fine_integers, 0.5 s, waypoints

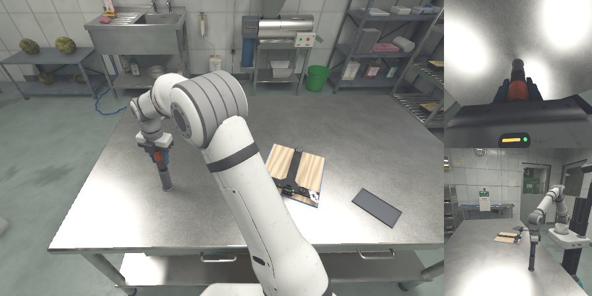R 543 380 162, -1 0 -100, -27 -96 0, 36. Base. Head 0 43. Camera 6 151 731, 73 1 -69, 1 -100 0
54286,37995,16224,31120,-4266,-98,3561,0,0,0,81,7555

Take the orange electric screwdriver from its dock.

54348,38031,20983,31150,-4266,-76,5,-10,0,0,86,7555
